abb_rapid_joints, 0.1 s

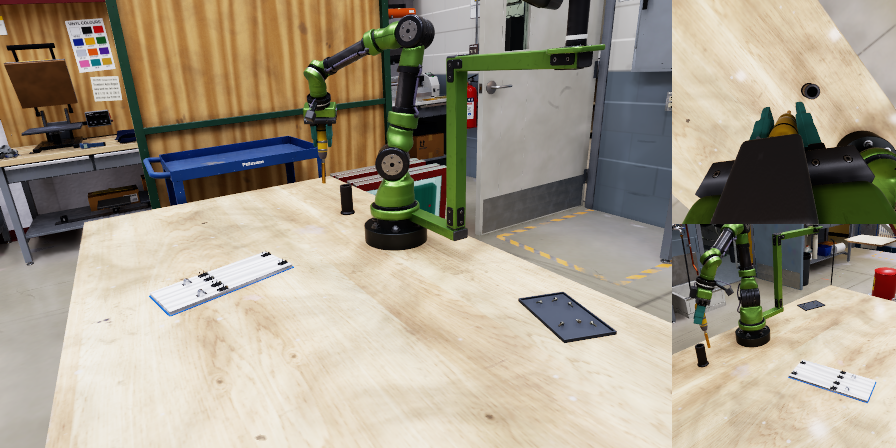R joints 34 -17 -28 124 -47 71 51, 63 -306 242, -14 -32 -94, -86 51 -5, 33. Camera 621 1013 473, -38 -86 -33, -90 43 -8
MoveAbsJ [34.3,-16.5,-28.1,123.9,-46.9,70.5,50.8], vmax, fine, tool0;
g_MoveTo 33.3;

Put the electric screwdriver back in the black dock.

MoveAbsJ [37.3,-15.5,-28.7,122.4,-50.9,72.8,52.1], vmax, fine, tool0;
g_MoveTo 0.0;
